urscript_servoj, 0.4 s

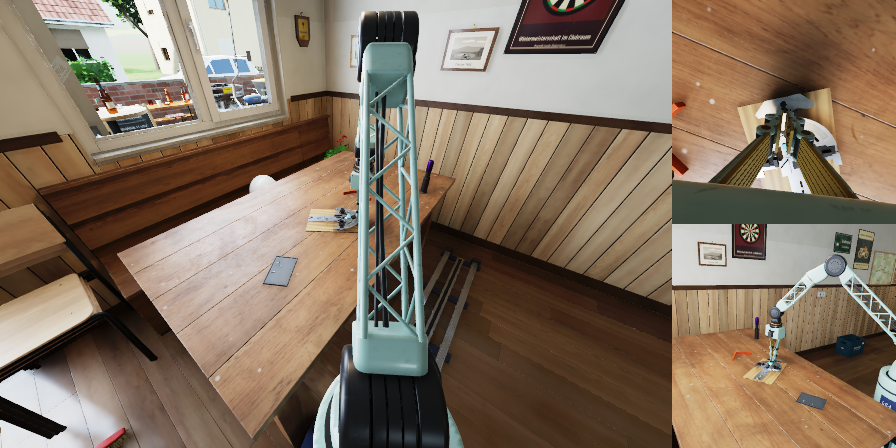R joints 59 45 93 -1 40 110, 457 -728 810, 1 -2 -100, -19 98 -2, 6. Torso joints 12. Base. Head -56 37. Camera 28 138 1456, 45 -67 -60, -83 -56 0
servoj([1.0372, 0.7821, 1.6315, -0.0124, 0.7037, 1.9263])
rq_move(247)
set_torso([0.012])
set_base([0.000, 0.000, 0.0000])
set_head([-0.9806, 0.6413])

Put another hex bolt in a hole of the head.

servoj([1.0372, 0.7840, 1.6331, -0.0124, 0.6997, 1.9263])
set_base([0.000, 0.000, -0.0001])
